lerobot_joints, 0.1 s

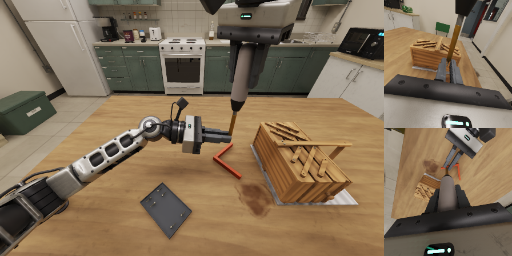R joints 130 25 -98 88 -61 102 -72, 423 -101 384, 9 -9 -99, 71 71 0, 35. L joints 46 27 -54 102 -69 41 -55, 421 -89 220, 0 -99 -12, -100 0 0, 10. Torso joints 361. Base. Camera 126 2 486, 78 2 -62, 2 -100 0
{"right_j1.pos": 129.6, "right_j2.pos": 24.8, "right_j3.pos": -98.0, "right_j4.pos": 88.3, "right_j5.pos": -61.4, "right_j6.pos": 102.3, "right_j7.pos": -72.0, "right_grip.pos": 32, "left_j1.pos": 45.9, "left_j2.pos": 26.9, "left_j3.pos": -54.1, "left_j4.pos": 101.7, "left_j5.pos": -69.4, "left_j6.pos": 40.5, "left_j7.pos": -54.6, "left_grip.pos": 9, "t1.pos": 361.1, "forward.pos": 0.0, "left.pos": 0.0, "turn_left.pos": 0.0}

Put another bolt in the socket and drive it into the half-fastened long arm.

{"right_j1.pos": 129.7, "right_j2.pos": 24.7, "right_j3.pos": -97.9, "right_j4.pos": 88.1, "right_j5.pos": -61.3, "right_j6.pos": 102.5, "right_j7.pos": -72.1, "right_grip.pos": 23, "left_j1.pos": 45.7, "left_j2.pos": 26.8, "left_j3.pos": -54.1, "left_j4.pos": 101.7, "left_j5.pos": -69.3, "left_j6.pos": 40.6, "left_j7.pos": -54.7, "left_grip.pos": 15, "t1.pos": 361.2, "forward.pos": -0.2, "left.pos": 0.0, "turn_left.pos": 0.0}
